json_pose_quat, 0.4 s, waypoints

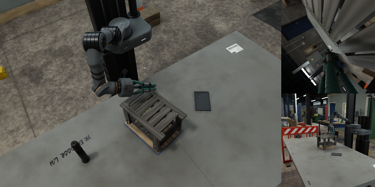R 504 -52 249, 25 89 -38, 16 -43 -89, 9. Base. Camera 1176 -459 1242, -54 26 -80, 53 84 -8
{"arm": {"position": [0.504, -0.052, 0.249], "rotation": [0.536, -0.831, 0.001, -0.148], "gripper": 0.009}, "base": [0.000, 0.000, 0.000]}

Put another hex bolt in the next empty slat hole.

{"arm": {"position": [0.485, -0.083, 0.238], "rotation": [0.604, -0.786, 0.106, -0.083], "gripper": 0.007}}
